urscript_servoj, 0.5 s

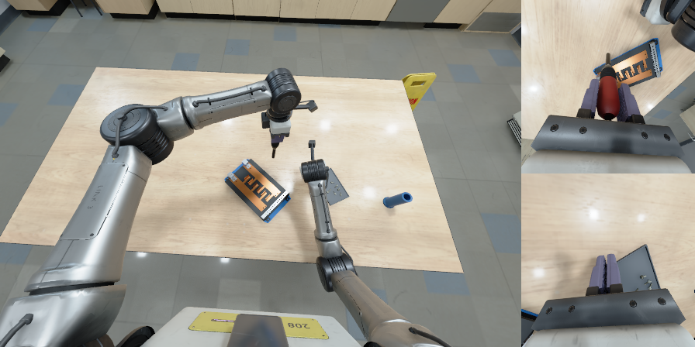R joints 11 2 -13 101 -16 -90 -3, 514 -207 47, 41 -26 -87, 17 -92 35, 3. L joints 82 10 -85 82 81 -92 -9, 543 -31 255, 0 -1 -100, -99 -17 0, 30. Torso joints 374. Base. Camera 216 3 737, 36 2 -93, 5 -100 0
servoj([0.1836, 0.0337, -0.2350, 1.7705, -0.2798, -1.5765, -0.0596]) # right
rq_move(247) # right
servoj([1.4231, 0.1758, -1.4824, 1.4336, 1.4172, -1.6099, -0.1563]) # left
rq_move(174) # left
set_torso([0.374])
set_base([0.000, 0.000, 0.0000])

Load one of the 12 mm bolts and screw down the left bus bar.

servoj([0.2370, 0.1724, -0.5725, 1.7664, -0.3225, -1.5068, -0.4534]) # right
rq_move(255) # right
servoj([1.4245, 0.1746, -1.4819, 1.4309, 1.4194, -1.6125, -0.1574]) # left
rq_move(255) # left
set_base([0.000, 0.000, 0.0002])
